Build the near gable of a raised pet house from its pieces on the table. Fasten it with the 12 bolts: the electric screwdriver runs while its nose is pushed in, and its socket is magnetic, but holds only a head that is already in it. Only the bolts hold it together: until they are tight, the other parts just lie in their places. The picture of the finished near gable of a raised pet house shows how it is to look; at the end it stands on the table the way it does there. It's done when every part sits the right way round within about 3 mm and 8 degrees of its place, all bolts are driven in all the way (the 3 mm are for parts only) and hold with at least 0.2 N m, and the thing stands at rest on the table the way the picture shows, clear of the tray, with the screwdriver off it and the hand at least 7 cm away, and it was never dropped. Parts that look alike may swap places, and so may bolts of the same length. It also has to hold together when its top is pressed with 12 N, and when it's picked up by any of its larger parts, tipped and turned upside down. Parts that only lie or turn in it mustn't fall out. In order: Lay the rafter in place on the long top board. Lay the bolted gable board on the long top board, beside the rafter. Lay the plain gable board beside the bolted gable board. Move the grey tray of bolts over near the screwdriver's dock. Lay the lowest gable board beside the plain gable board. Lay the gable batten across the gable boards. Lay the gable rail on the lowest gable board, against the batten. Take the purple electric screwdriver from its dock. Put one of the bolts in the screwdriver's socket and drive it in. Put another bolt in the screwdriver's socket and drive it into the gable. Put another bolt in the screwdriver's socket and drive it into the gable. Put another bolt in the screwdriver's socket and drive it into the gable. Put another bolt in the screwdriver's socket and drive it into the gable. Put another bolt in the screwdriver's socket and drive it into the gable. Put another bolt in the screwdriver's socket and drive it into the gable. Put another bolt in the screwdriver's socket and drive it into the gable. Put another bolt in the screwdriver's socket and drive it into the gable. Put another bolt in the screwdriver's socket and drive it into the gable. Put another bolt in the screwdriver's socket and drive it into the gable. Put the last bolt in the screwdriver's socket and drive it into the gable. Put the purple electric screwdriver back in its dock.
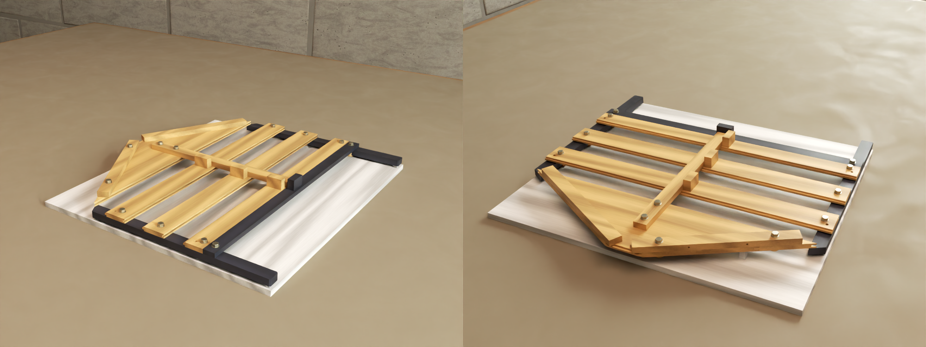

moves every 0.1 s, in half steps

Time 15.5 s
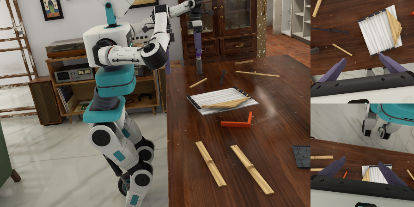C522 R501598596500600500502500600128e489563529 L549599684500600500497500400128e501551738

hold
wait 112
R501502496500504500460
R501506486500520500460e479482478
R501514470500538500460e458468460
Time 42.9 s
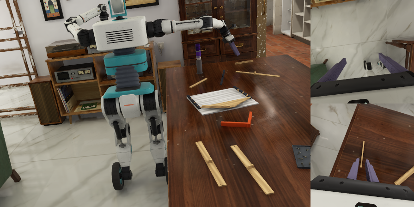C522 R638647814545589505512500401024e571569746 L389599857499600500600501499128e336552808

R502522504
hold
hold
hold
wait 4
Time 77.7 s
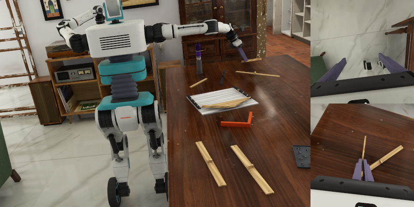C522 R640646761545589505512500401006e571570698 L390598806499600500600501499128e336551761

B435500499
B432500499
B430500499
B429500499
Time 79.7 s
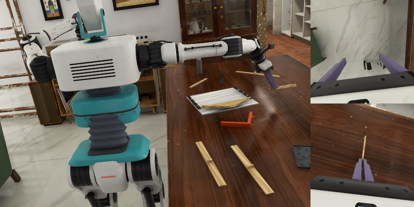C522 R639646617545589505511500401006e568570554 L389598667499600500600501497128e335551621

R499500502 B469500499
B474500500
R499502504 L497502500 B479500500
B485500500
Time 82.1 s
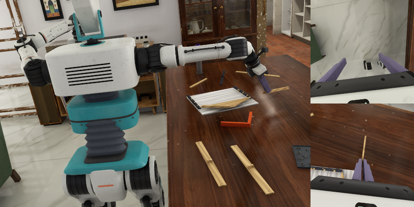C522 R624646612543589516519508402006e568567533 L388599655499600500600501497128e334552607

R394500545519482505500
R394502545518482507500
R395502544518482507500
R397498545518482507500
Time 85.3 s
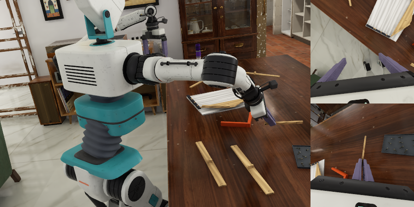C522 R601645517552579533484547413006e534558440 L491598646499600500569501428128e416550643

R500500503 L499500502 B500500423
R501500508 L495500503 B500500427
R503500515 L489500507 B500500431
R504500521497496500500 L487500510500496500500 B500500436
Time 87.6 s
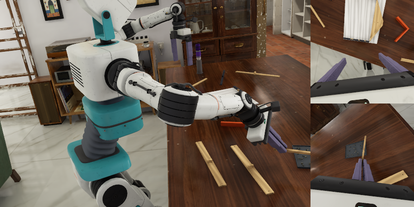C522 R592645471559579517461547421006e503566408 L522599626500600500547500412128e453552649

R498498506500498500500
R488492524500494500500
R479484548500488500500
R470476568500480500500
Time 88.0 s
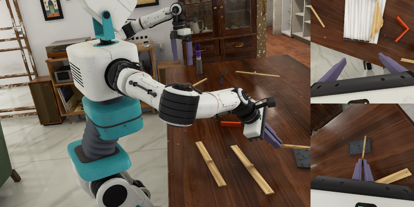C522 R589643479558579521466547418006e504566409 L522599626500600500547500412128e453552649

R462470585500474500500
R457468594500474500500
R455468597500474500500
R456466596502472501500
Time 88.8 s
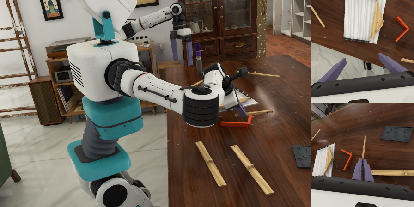C522 R569628520545579542501547412006e518573418 L522599626500600500547500412128e453552649

R456466593502472501500e550510546
R454466591500472500500
R451464592500472500500
R450466593502474501500
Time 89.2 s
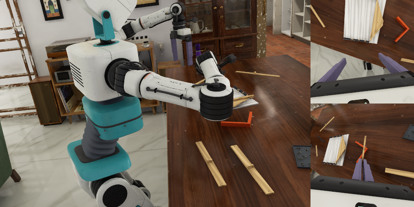C522 R559621540535579550520547414006e529575430 L522599626500600500547500412128e453552649

R451466595503474500500e550502574
R453468596501472498500
R457470591500474500500
R461478579502478501500
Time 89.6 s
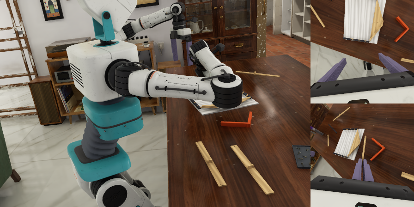C522 R549614560524579556536546419006e540576447 L522599626500600500547500412128e453552649

R468490564502482501500
R480508538503488500500
R491522514
R496518502
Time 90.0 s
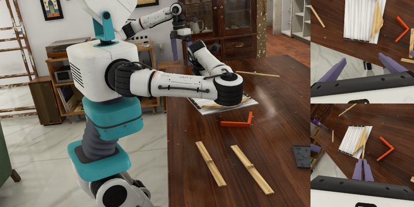C522 R545616567520578559542547422006e543578455 L522598626500600500547500412128e453552649

hold
hold
hold
hold
R503500497 L503500497 B500500495
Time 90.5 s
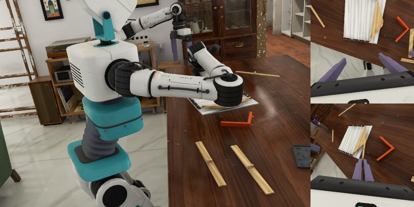C522 R545617567520578559541547422006e542578455 L522599625500600500547500412128e453552649

R505500491498502499500 L509500492500502500500 B500500487
R508500478500506500500 L518500481500506500500 B500500477
R510500469500508500500e490490471 L525500476500508500500 B500500467
R509500466500508500500 L526500472500508500500 B500500458
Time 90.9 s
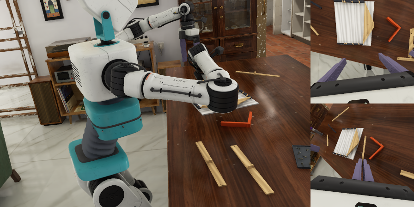C522 R549616553528579555532547418006e536577444 L533598613500600500535500406128e465552644

R507500467500508500500 L525500469500508500500 B500500450
R505500468500506500500 L523500472501508498500 B500500443
R504500470499506502500 L519498474501506498500 B500500437
R501500473499506502500 L516498474500506500500 B500500432
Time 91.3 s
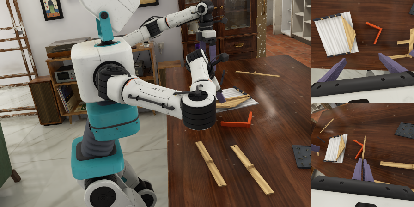C522 R552616524539579547511547412006e517576422 L551598587500600500512500401128e489551631

R499500479500506500500 L512500476500506500500 B500500427
R498500480500506500500 L509500479 B500500424
R498500483 L505500484501504498500 B500500422
R497500487500502500500 L503500487 B500500420
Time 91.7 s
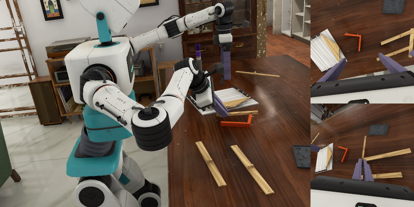C522 R547617491550579535488547413006e487576402 L563599552500600501485501401128e513551610

R498500493 L502500491 B500500420
L501500496498500499500 B500500422
R500498503 L500500503 B500500425
R502498507 L500500510 B500500428
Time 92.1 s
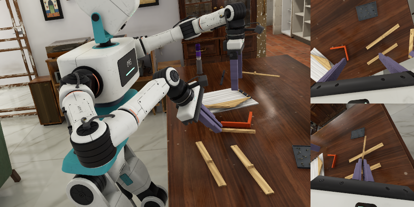C522 R536616464557579522467547418006e455576391 L566599520500600500462500407128e531551587

R507500511500498500500 L500500513500498500500 B500500433
R510500513500496500500 L500500518500496500500 B500500439
R510500516500496500500 L502500523500494500500 B500500446
R513500519498494499500 L504500527500494500500 B500500453
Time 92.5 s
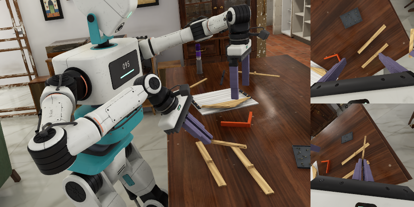C522 R525616449560579513455547424006e432576390 L563599499500600500449501414128e541551570

R516500521498494499500 L504500529500494500500 B500500462
R519500524500494500500 L508500532500494500500 B500500471
R520500526500492500500 L509500536499492502500 B500500480
R521500528500492500500 L508500538499492502500 B500500489
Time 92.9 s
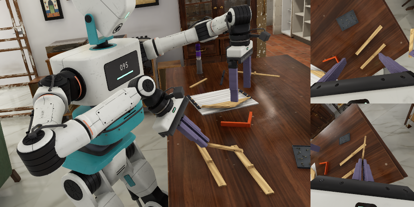C522 R523616446561579512453547425006e426577391 L562599496500600500447500415128e546552566

R523500526500492500500 L508500538500492500500
R519500524500492500500e527496504 L506500533500492500500
R512500517 L504500524e500500523
R506498508500498500500 L503498513500498500500
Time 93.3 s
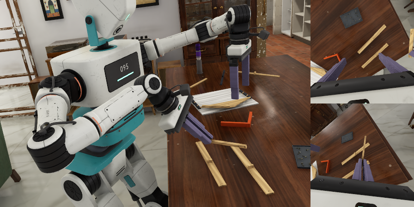C522 R527616451560579514457547423006e431577392 L564598502500600500450500413128e546553572

R503498503 L501498506
hold
hold
hold
hold
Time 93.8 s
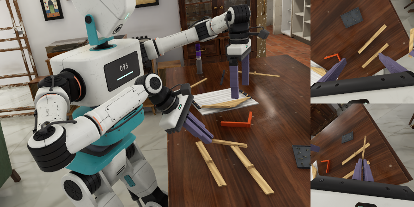C522 R527616451560579514457547423006e431576392 L564599502500600500451500413128e546552573

hold
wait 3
R502502504501500498500 L500500500500494500460
R506504521509500495500 L498502499504478498460e495480496
R511508540516500490500 L498504496507460498460
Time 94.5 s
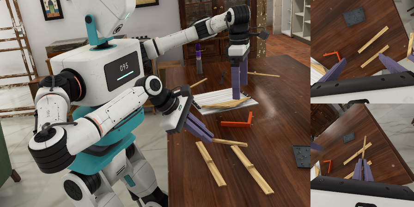C522 R528617454562576518458551425006e431577392 L563599502501600502461502408128e546551572

R517508555525500485500 L496504492508442496500
R522508562530500483500 L495508493510430498500e493474474
R521508553525500485500 L495508493511424499460
R515506535519500490500 L494506492512422502460e492482465
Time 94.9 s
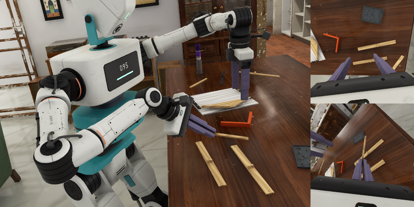C522 R532619466570565531464569437006e431585394 L562600500499599510514510401088e545546567

R507502516 L492508491512424504460
L492506491512424504460
L490508490511424506500
L489506488508424506465
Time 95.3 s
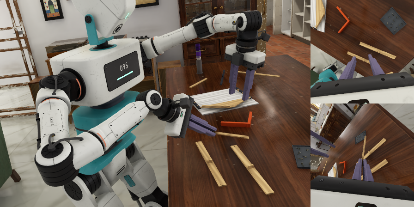C522 R533619467570563533465571438006e431587394 L561602498487598515565520427048e544546559

L490506487508422506500
L490506487508422509500
L490508484506424512500
L490508484503424513500
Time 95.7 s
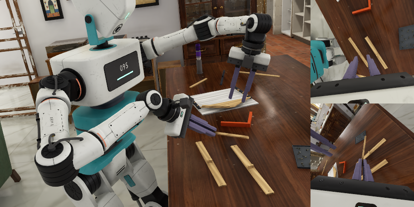C522 R533619467570563533465571438006e431587394 L559604495472596508593529476034e544548557

L493508484501424511500e507504526
L493506484500422510500
L492506481498422512500
L494506479496424512500
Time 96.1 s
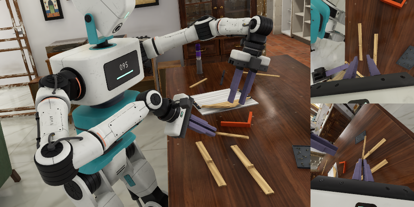C522 R533619467570563533465571438006e431587394 L557605491465593489588537531034e546549564

L496506479494424511500
L496506479491424511500
L495506475490428512500
L487508466485438516500
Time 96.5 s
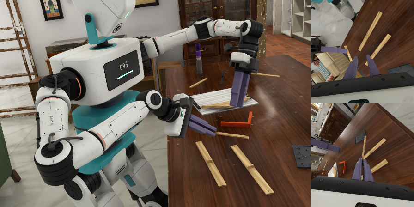C522 R533619467570563533465571438006e431587394 L556607486470588464556547568034e546551578

L470510448474458520500
L458510438467476522500
L459508443469490519500
L469506459476498514500
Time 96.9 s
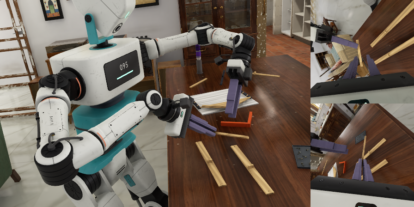C522 R533619467570563533465571438006e431587394 L547609474466573441536568564034e547559585

L484502479487500507500
hold
hold
hold
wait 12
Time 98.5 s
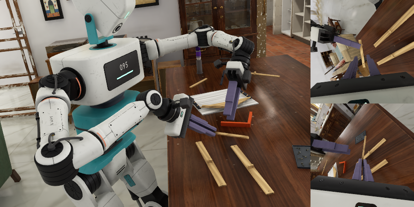C522 R533619467570563533465571438006e431587394 L546609472464570439535571561034e547561585

L497506495
L491518482
L486530473
L484534469502500501500
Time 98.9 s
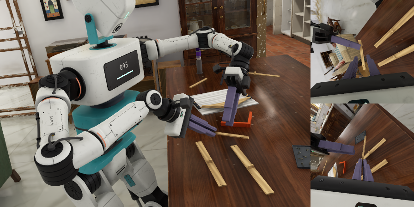C522 R533619467570563533465571438006e431587394 L544614468464571439535571561034e547563582

L484532472
L488524480
L491518485
L493514487
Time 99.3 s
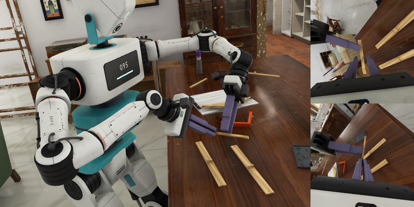C522 R533619467570563533465571438006e431587394 L541619464464571439535571562034e548565578

L492512488
hold
L498502499
L500500500500500500466
hold
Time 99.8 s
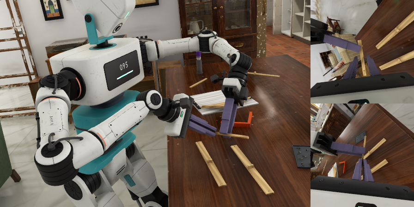C522 R533619467570563533465571438006e431587394 L541620462464571439535571562034e548566576

L500500500
hold
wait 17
R500500500500500500521
hold
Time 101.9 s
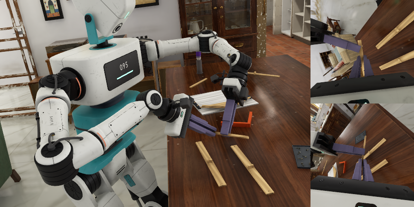C522 R533619467570563533465571438006e431587394 L541620462464571439535571562011e548566576

hold
hold
hold
hold
R498498499
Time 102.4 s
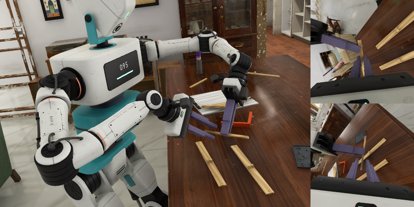C522 R532619467570563533465571438027e431587394 L541620462464571439535571562011e548566576

R485486493
R469474485 L502498501
R459468472493500502500 L507486511
R457468457487500507500 L515476523501500498500
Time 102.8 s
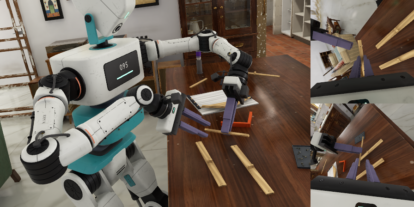C522 R526613462570565530464568436027e425583392 L542618464464571439535571562011e548565577

R452468438477500515500 L525474536509502495500
R446470420468500523500 L533480548519502490500
R435474419469500532500 L545488565530504483500
R423480427473500540500 L553494584535508479500
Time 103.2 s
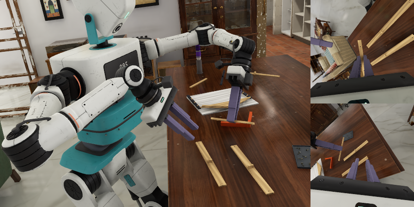C522 R513607446556582515454546424027e419573390 L550614476470583452543556571011e547558580

R412482434478502549500e504448498 L549506599529520480500
R405482436483502556500 L539516607520532485500
R400480439488502560500 L531524608513540490500
R402482443490504556500 L528528608511542493500
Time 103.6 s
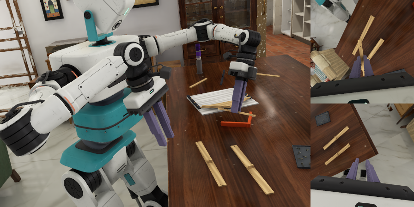C522 R492603432520598504440515421027e420563390 L558617499470591471565541564011e546555586

R421482454492502545500e506470505 L529524606509542492500
R443486469495502532500 L527524607508542491500e488512537
R470492483498502519500e502482504 L528522608508542491500
L531520608506542492500
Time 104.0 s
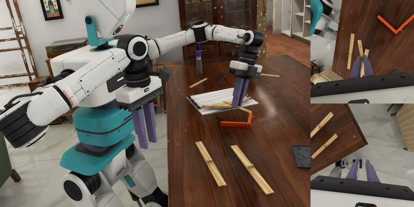C522 R482600426500600501438501422027e420559390 L565622523470594485584534542011e544557595

L533526609505542491500
R500502500 L533532609504542488500
L531528605504542488500
L529526604503542490500
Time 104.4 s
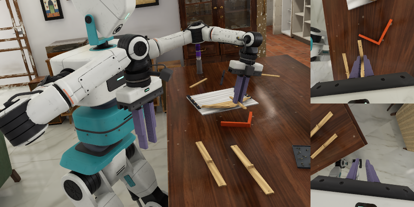C522 R481601426500600501438500422027e420558390 L571629546474597497596526514011e540560605

L530528602503542490500
L532528601502542488500
L532526601499542489500
L532526601499542489500
